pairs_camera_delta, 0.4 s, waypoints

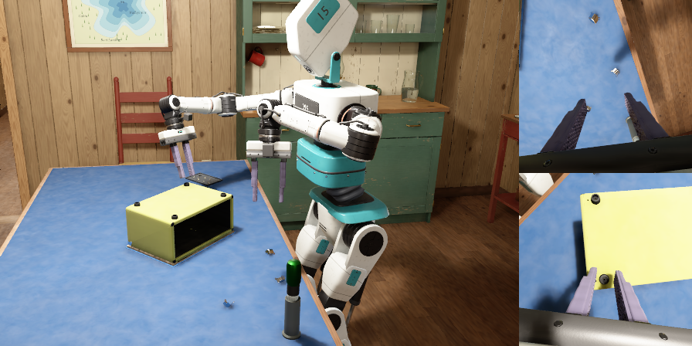R -264 2 1928, 23 97 4, -76 21 -61, 31. L 26 73 1560, -2 100 7, 99 3 -10, 66. Base. Camera 829, 1 -95 -33

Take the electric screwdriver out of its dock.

R: position x=+0 y=+0 z=+0 | L: position x=+29 y=+28 z=-150 rotation rx=-8.7 ry=-8.2 rz=-2.9 | base forward=+0 left=+0 turn_left=+0.0
